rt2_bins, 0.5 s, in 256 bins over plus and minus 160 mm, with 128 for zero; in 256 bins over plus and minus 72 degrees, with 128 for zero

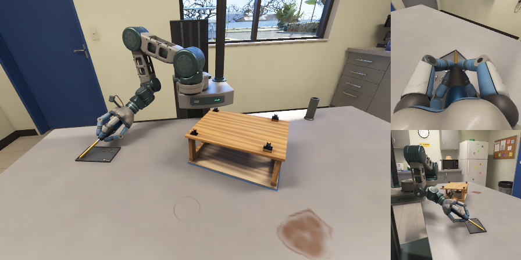R 333 -444 59, 57 -69 -44, -75 -21 -63, 17, tips 0 -18 155, 19 0 155, 0 18 155, -19 0 155. Base. Camera 1024 -125 448, -86 10 -51, 14 99 -4

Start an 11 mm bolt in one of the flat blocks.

0 130 124 127 128 128 128 251 128 128 128 128 128 128 128 128 128 128 128 128 128 128 128
